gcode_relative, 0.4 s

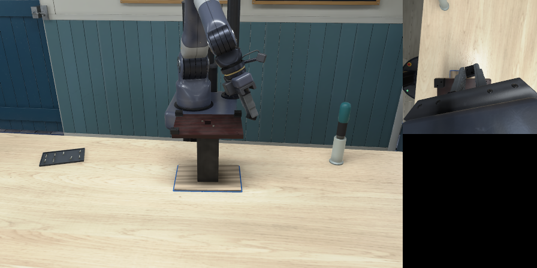R 479 231 234, 4 41 -91, 91 37 21, 22. Base. Camera 1507 201 649, -90 -10 -43, -11 99 -1

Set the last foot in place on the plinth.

G91 G1 X34.0 Y-19.2 Z2.0 A10.2 B9.7 C-7.3 S0.4
